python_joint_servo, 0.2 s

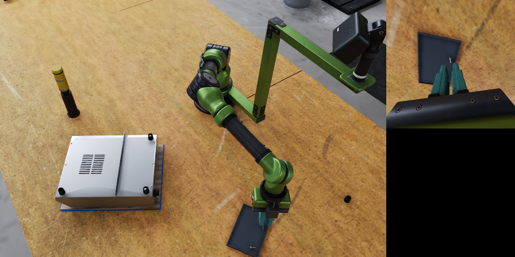R joints -40 67 63 66 -86 88 18, 205 528 58, 5 7 -100, -81 59 0, 13. Camera 634 804 997, -36 -55 -75, -83 56 -1
arm.servo_j([-0.701, 1.161, 1.098, 1.149, -1.498, 1.530, 0.316])
arm.gripper.move(0.013)

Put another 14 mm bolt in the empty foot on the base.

arm.servo_j([-0.683, 1.159, 1.101, 1.194, -1.499, 1.504, 0.348])
